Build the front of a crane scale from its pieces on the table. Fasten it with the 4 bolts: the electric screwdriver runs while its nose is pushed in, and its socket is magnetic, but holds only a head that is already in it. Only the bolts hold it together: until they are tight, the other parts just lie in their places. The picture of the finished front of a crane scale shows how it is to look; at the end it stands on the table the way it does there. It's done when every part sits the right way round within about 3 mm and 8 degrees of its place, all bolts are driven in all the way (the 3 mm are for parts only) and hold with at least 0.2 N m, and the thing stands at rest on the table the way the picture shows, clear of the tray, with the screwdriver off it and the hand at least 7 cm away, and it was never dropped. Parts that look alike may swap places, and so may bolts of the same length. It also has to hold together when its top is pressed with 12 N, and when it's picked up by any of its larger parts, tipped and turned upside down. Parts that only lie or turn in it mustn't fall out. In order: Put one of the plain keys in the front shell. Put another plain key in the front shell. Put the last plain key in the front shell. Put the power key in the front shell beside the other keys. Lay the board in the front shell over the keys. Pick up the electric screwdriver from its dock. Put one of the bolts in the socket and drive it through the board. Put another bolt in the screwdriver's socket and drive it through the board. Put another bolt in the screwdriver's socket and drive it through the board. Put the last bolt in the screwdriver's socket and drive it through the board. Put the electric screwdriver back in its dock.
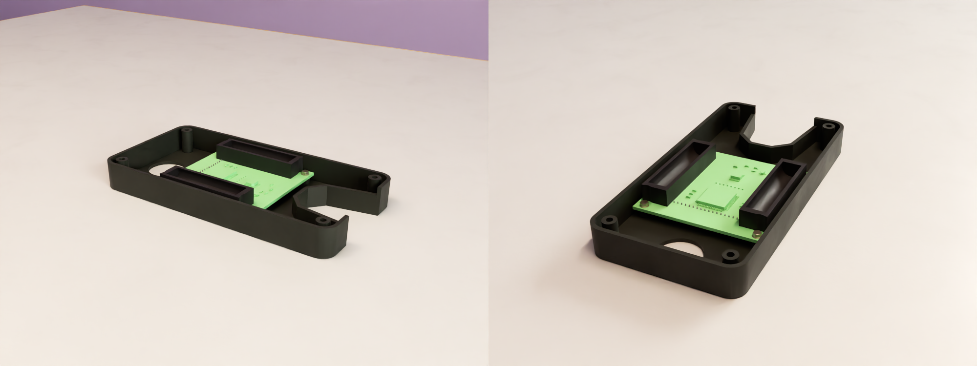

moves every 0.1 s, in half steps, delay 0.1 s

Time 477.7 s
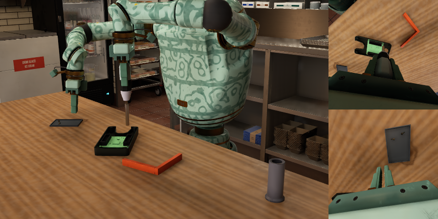C516 R412611621492600496503504600009e411543695 L469571563500600500493500400033e536517535

R479502515494562485500
R478500513492562486500
R477500512492562486500
R474498511490562487500
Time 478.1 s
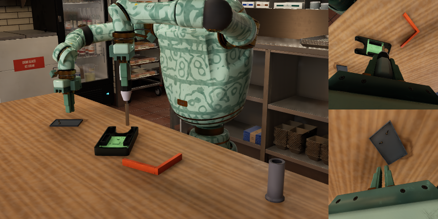C516 R407611624502600494548504588009e412546699 L469571563500600500493500400033e536517535

R476498510488562488500
R476498510488562491500
R476498510488562491500
R474500511486562492500
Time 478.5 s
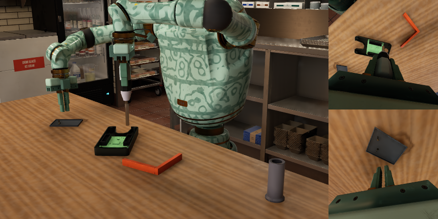C516 R402611626506599486579504561009e413549706 L469571563500600500493500400033e536517535

R474504511486562492500
R478508511486562492500
R482522508489550493500
R487536505492536495500
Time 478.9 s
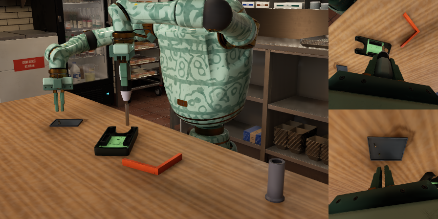C516 R396612628502596473599502513009e415553713 L469571563500600500493500400033e536517535

R492542502496520498500
R496538500e502510499
R498524501
hold
